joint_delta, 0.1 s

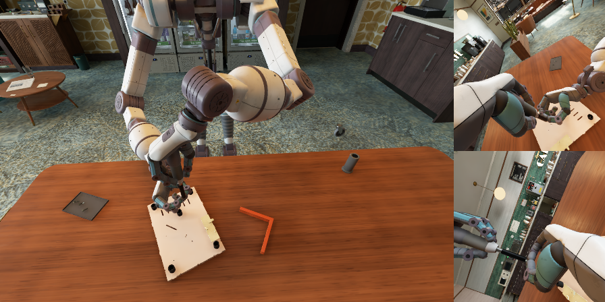R joints 24 29 -38 89 67 17 64, 737 -80 934, 50 84 21, 87 -49 -7, 0, tips 25 50 133, 28 66 135, 9 55 86. L joints 68 15 -50 84 63 -81 -24, 739 -83 1059, 5 8 -100, -28 96 7, 19, tips 22 -38 152, 33 -80 154, 8 -74 155. Torso joints 554. Base. Camera 1112 38 1487, -73 3 -68, 5 100 -2

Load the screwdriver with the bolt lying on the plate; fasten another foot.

R499500501501501499499500t500504498i501496498m500500499 L502499501497507497490485t505469488i497523491m500508497 B500500500
